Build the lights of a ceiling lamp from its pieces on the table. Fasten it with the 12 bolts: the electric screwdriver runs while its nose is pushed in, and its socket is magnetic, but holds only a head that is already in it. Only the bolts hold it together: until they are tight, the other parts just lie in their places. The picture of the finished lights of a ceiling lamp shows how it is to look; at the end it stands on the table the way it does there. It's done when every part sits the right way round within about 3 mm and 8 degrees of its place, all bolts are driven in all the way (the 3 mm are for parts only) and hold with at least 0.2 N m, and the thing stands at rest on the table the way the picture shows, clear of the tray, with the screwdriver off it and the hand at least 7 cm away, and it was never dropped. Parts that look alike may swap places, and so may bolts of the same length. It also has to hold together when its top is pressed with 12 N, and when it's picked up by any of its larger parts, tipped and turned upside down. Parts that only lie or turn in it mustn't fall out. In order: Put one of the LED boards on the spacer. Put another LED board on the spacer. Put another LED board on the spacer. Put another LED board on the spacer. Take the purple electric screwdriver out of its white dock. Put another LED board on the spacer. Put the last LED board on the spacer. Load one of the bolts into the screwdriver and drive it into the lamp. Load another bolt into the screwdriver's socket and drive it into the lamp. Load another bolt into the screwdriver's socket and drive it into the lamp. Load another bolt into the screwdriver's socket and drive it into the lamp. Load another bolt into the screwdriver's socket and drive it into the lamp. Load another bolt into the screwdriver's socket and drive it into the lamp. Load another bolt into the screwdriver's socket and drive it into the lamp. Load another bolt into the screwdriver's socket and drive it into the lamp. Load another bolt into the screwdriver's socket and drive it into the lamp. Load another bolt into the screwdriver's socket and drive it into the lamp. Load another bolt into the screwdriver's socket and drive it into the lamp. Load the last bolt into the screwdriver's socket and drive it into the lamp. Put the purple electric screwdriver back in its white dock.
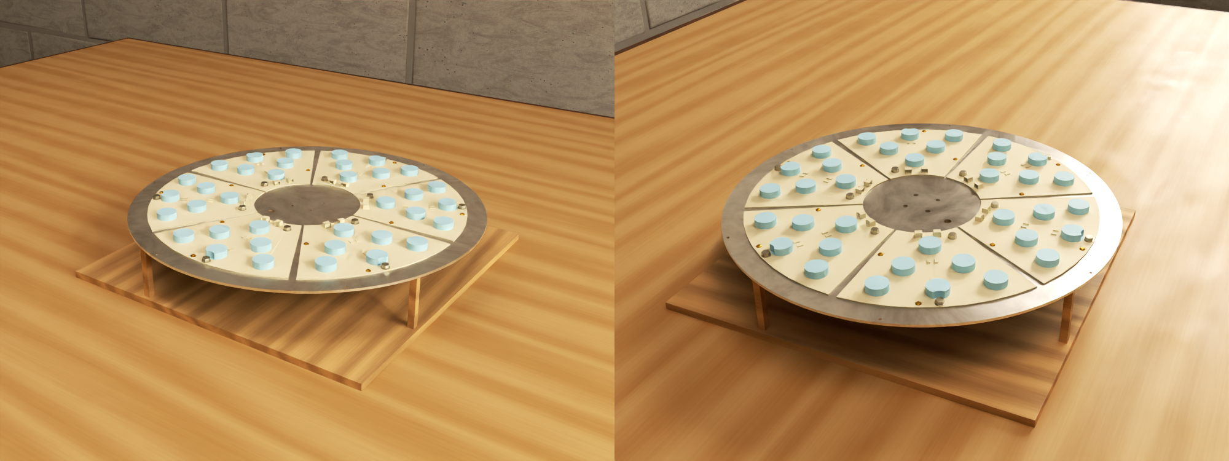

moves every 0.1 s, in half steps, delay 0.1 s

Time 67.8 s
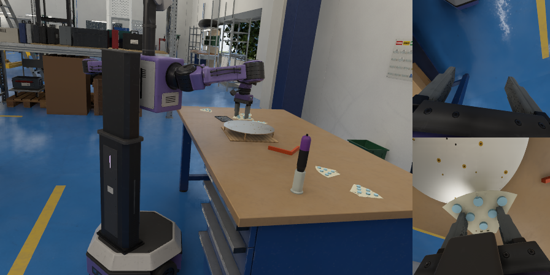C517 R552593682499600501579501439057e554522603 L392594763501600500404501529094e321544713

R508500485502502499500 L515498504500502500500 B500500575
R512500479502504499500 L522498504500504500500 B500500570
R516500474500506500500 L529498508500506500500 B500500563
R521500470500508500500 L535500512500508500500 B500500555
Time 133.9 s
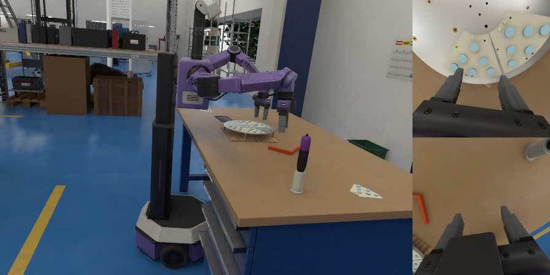C517 R590579571510599497461501408072e504537553 L594606730501600499445502583066e545512787

R511426353491538487500 L494472648501532502500
R511424353489538487500 L475470647503534501500e406526594
R509424352489536487500 L457468642503534501500
R511434356490536489500 L447468636503532501500
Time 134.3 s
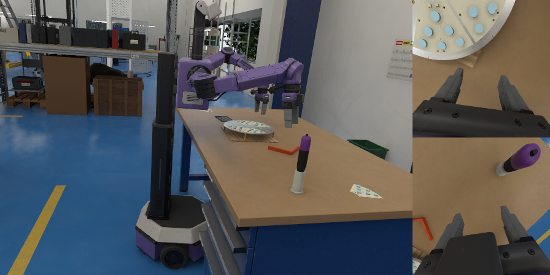C517 R592567546516598491442502418072e503536552 L594601755501600499461501592066e529516805

R513462366490532489500 L440470626503528501500
R515494387492526493500 L442472607501524502500
R514520421493516495500 L451476581501520502500
R511530454 L466482553501514502500
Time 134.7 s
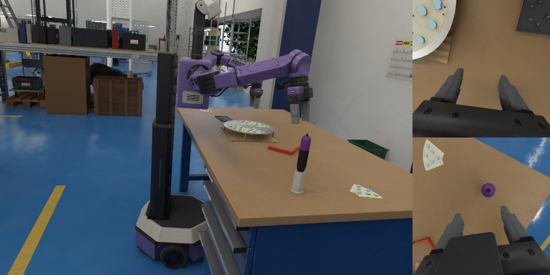C517 R594561529519597485431502428072e505533553 L586596772501600499474501596066e516521813

R507524479
L491496513
R501506497
hold
